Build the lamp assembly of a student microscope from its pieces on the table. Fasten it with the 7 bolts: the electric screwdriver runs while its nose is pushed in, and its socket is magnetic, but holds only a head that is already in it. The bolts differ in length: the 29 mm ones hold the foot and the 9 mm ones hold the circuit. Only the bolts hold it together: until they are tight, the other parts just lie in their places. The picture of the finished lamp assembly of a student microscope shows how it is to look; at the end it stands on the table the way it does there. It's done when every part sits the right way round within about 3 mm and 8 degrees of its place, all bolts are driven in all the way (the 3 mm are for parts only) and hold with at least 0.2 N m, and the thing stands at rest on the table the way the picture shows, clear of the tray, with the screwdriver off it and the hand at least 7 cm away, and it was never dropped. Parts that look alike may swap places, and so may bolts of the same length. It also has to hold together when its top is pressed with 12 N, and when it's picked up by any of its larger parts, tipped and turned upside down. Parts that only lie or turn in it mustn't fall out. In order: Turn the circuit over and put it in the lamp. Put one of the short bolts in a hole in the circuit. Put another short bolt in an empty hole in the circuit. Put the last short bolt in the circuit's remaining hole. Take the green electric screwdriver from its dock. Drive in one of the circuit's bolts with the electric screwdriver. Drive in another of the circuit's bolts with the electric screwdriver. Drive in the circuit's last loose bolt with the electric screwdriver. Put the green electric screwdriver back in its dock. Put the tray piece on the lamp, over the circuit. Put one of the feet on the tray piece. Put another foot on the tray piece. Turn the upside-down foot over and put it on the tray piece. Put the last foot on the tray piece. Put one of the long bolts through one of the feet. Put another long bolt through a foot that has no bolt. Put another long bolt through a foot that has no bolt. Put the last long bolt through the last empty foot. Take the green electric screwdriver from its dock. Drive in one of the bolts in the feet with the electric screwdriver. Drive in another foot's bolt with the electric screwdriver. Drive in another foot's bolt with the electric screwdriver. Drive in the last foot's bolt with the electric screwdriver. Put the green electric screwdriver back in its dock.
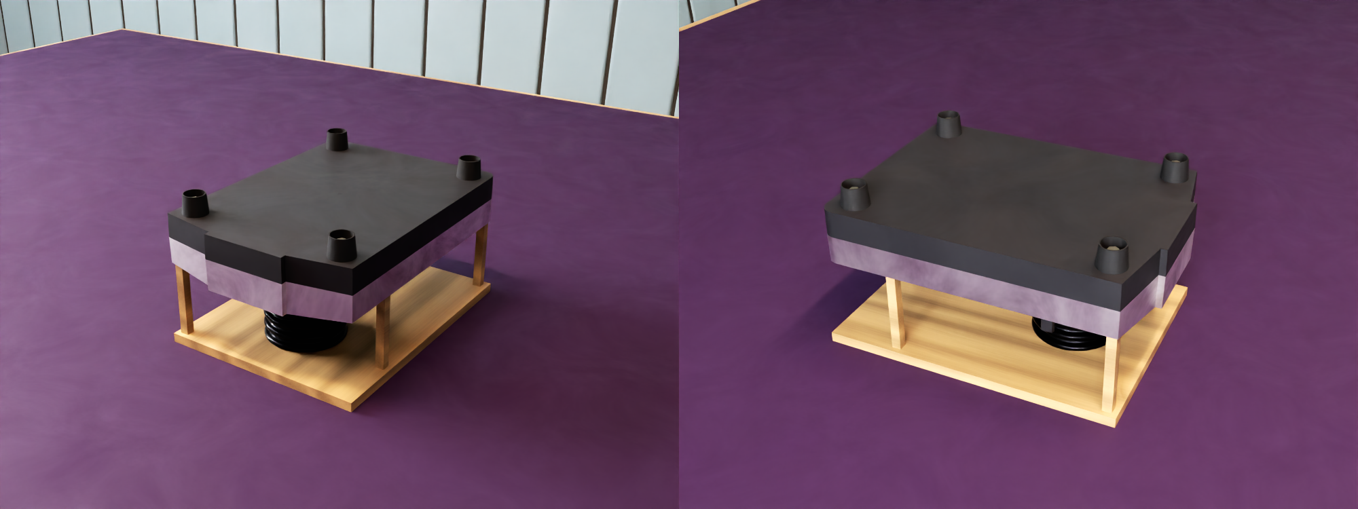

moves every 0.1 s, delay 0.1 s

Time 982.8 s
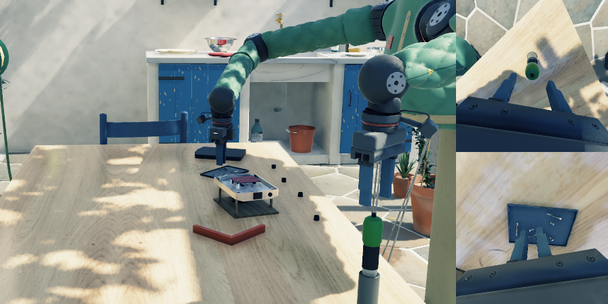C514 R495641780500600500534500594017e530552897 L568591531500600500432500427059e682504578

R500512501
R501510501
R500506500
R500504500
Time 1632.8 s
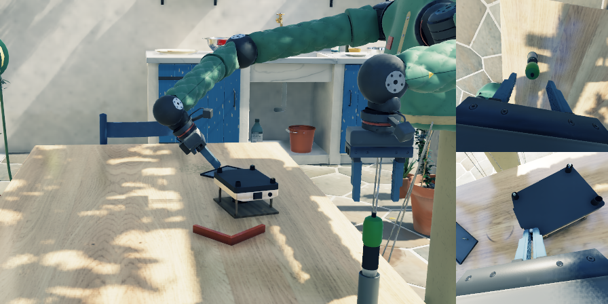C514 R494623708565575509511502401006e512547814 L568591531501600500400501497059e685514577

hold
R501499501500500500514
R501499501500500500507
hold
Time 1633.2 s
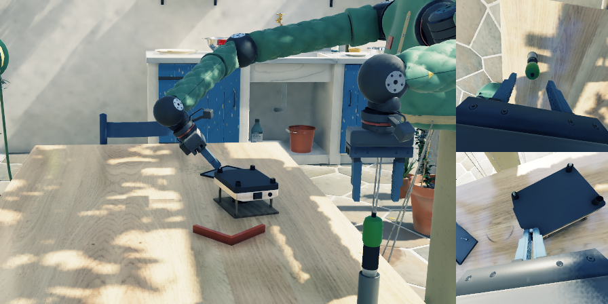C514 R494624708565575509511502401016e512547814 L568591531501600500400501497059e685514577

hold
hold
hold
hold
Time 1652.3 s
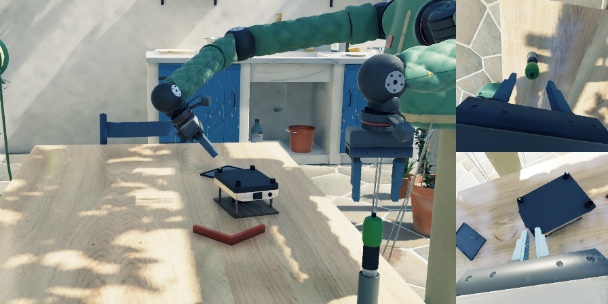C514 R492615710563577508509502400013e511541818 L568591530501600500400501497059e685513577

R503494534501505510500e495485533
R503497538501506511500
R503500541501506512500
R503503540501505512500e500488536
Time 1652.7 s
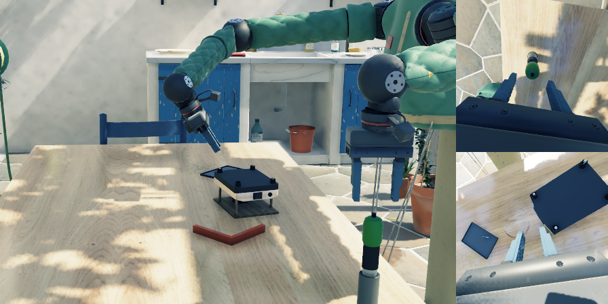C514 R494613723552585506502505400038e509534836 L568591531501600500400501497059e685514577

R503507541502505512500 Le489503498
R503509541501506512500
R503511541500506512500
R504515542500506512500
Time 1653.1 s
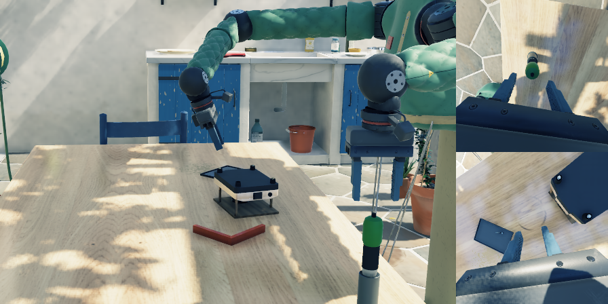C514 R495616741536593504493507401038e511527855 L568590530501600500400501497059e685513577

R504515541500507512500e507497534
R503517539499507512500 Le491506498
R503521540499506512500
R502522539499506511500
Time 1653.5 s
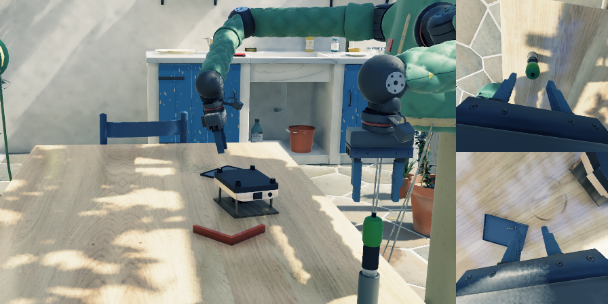C514 R497624758518598501481505402038e516525873 L568591531501600500400501497059e685515577

R504526535500505510500
R502521529500504509500
R502516521500503506500
R502510513500502504500
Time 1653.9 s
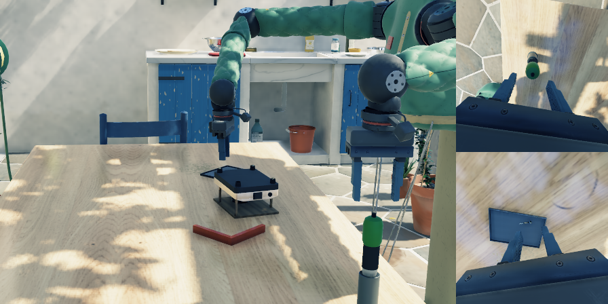C514 R498634773503600500473501404038e521527886 L568591531501600500400501497059e685514577

R501504506500501502500
R501501503
hold
hold
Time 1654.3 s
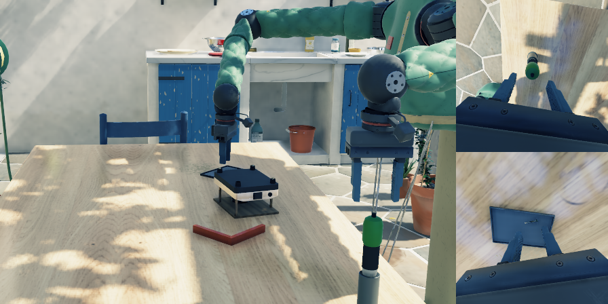C514 R499638776500600500471500404038e522529889 L568591530501600500400501497059e684514577

hold
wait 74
R501500501
R501501501
R500504501
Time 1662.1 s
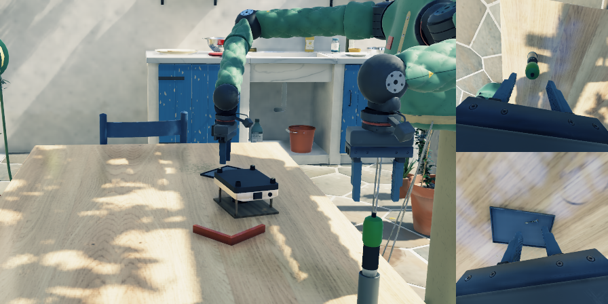C514 R499638776500600500471500404038e522529889 L568591531501600500400501497059e684514577

R500508501
R500511501
R500513501
R501513501499501500500
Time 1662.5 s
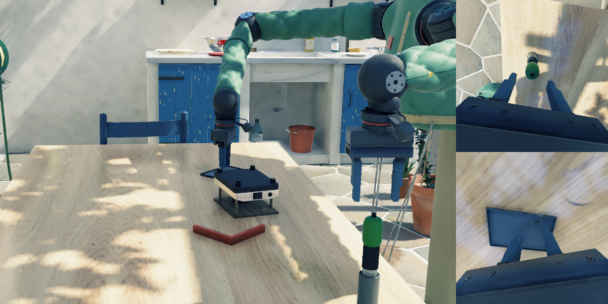C514 R498642776500600500471500404038e522531888 L568591531501600500400501497059e684514577

R502512501
R501509501
R500506501
R500504501
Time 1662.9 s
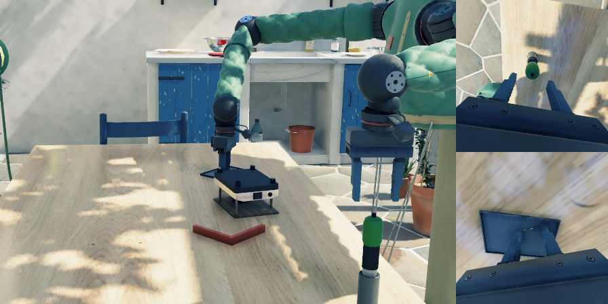C514 R499648776500600499471499404038e522535888 L568591531501600500400501497059e684514577

R501502501
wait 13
R501499501500500500497
R501499501500500500508
hold
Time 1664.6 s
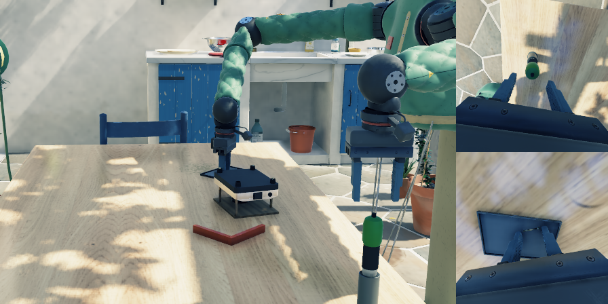C514 R499649776500600499471499404038e522536887 L568591531501600500400501497059e684514577

R500499501500500501508
hold
R501498501500500500500
hold
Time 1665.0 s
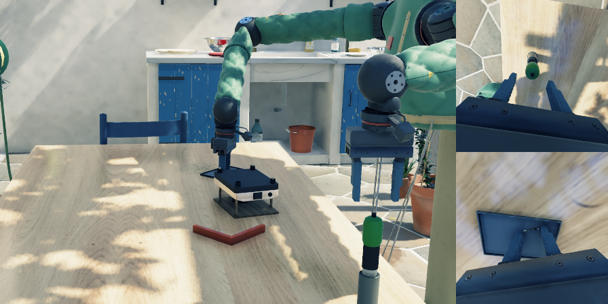C514 R498649776499600500471499404036e522536887 L568591531501600500400501497059e684514577

R501499501500500500508
hold
R501499501500500500497
hold
hold
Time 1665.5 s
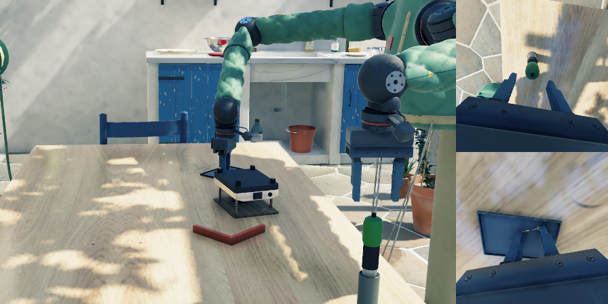C514 R499649776500600500471500404032e522536887 L568591531501600500400501497059e684514577

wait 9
R501497501
R501496501
R500494501e497496494
R500492501
R501491501
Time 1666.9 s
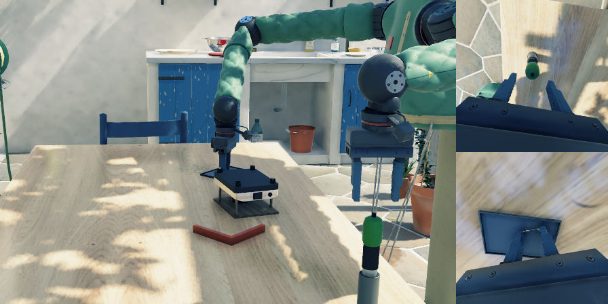C514 R499648776500600500471500404032e522534887 L568591531501600500400501497059e684514577

R501492502
R500495504
R500498505
R500501505
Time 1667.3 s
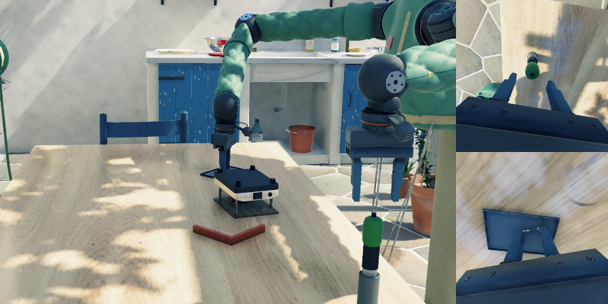C514 R498645777500600500471500404032e522533888 L568591531501600500400501497059e684514577

R500504504
R500506503
R501506502
R501504501
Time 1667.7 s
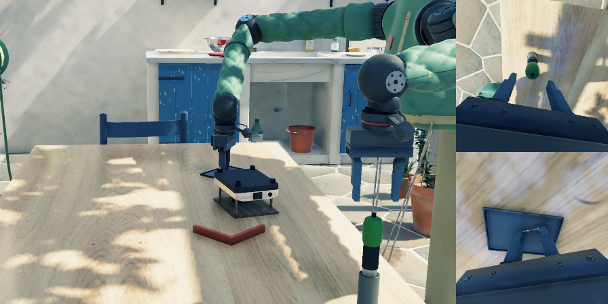C514 R498647778500600500471500404032e522534889 L568591531501600500400501497059e684514577

hold
R501500501
R501500501500500500506
hold
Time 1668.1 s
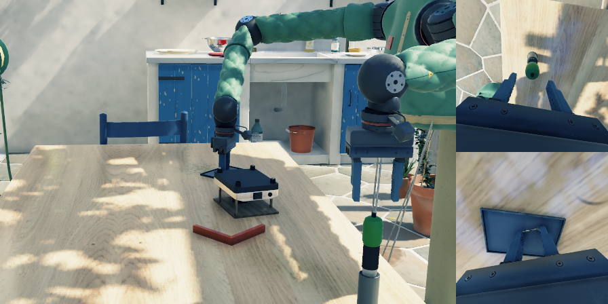C514 R498648778500600500471500404032e522535889 L568591531501600500400501497059e684514577

hold
hold
R500498501
R501496501
R501493501
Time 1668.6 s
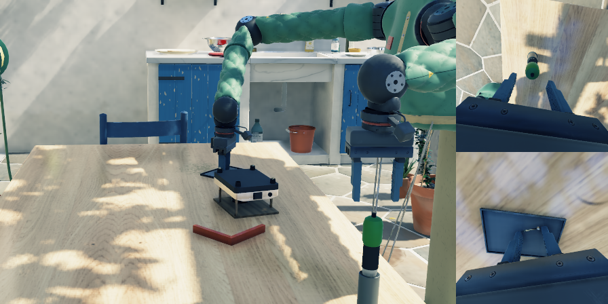C514 R498649778500600500471500404038e522535888 L568591531501600500400501497059e684514577

R501490501
R500487501
R500489501
R501492501
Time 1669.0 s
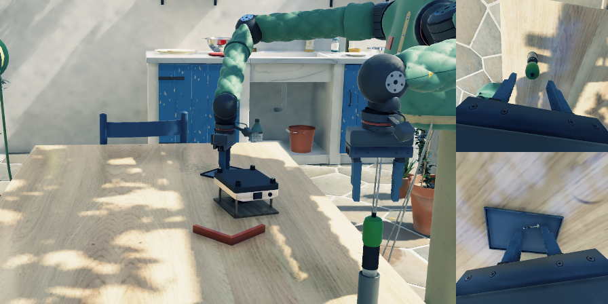C514 R498645778500600500471500404038e523533889 L568591531501600500400501497059e684514577

R501495501
hold
hold
hold
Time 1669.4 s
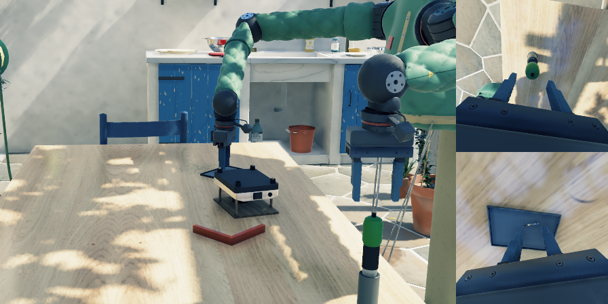C514 R498643778500600500471500404038e523532890 L568591531501600500400501497059e684514577

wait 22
R501498500501502500500
R501497500502505500500
R501495499503508500500
R501493499505510500500e493496483
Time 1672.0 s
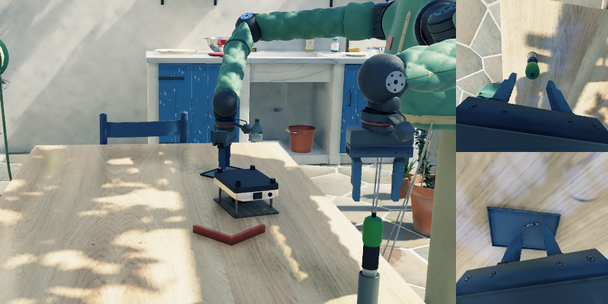C514 R498643778500600501467501406038e522532889 L568591531501600500400501497059e684514577

R500492499507512500500 Le492504498
R500493498507514500497
R501494498507515499508
R500492497508515500497e491496477
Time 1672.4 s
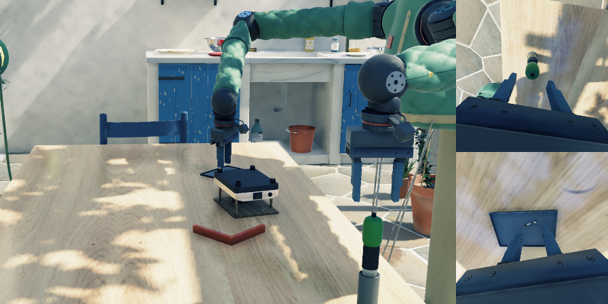C514 R498640777501599510451510414034e520530884 L568591531501600500400501497059e684514577

R501494498508514500500
R501495498508514501500
R500495498508514502500
R501496499508514502497
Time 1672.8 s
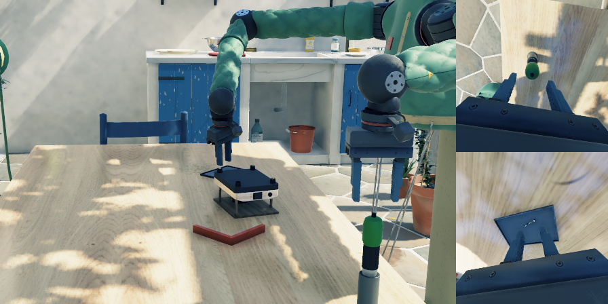C514 R498638776505598521433519428031e517528876 L568591531501600500400501497059e685514577

R501496498508514502500
R500497498508514502497e494500476
R501497497508514503500 Le491503498
R501498498508513503497
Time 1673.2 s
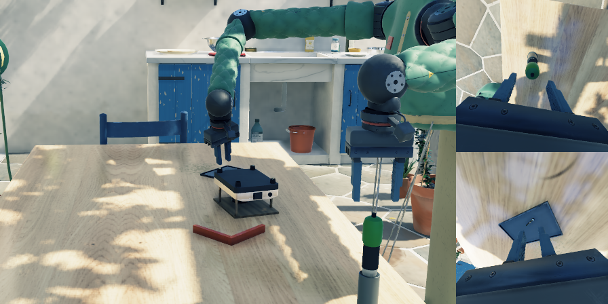C514 R498637774509594532419525447025e514528869 L568591531501600500400501497059e684513577

R501499498508513503500e495503476
R500495497508513504497 Le492505498
R501498497509513505500
R501499498509513505497
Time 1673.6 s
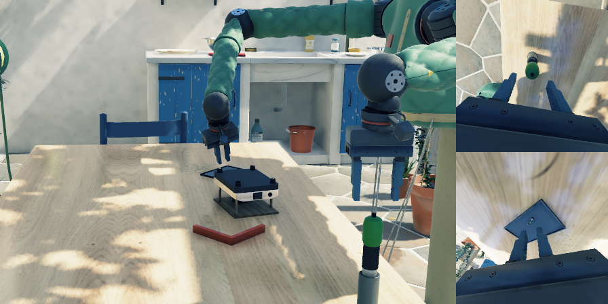C514 R497636773512590541409526469019e512527861 L568591530501600500400501497059e685513577

R500497498509512505500e496500474
R501500499509512505497
R501500498509512506500
R501500498509512506497
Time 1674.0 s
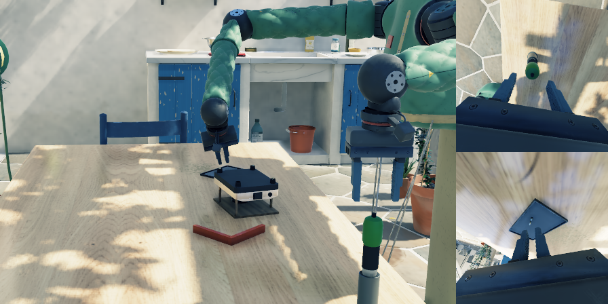C514 R498636771514585551403522491013e511528853 L568591530501600500400501497059e685513577

R501500497509512506500
R500501498509511507500
R500502498509511507500
R500502498508511507500e499506475
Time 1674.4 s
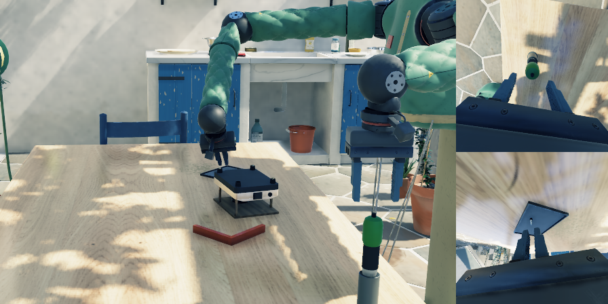C514 R497637770517578560401513511010e510530845 L568591531501600500400501497059e685513577

R501502498508509506500
R501501498507507505500
R501501500504505504500
R500500500502503502500
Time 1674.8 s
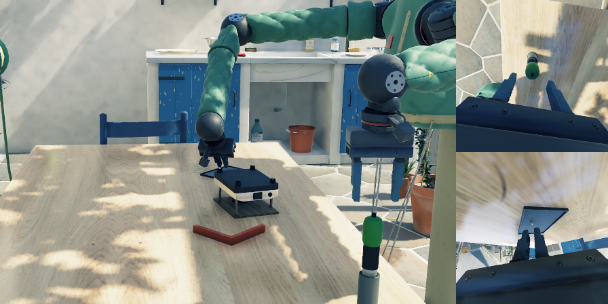C514 R497639769520572567403502526010e509531838 L568591530501600500400501497059e685514577

hold
hold
hold
hold
hold
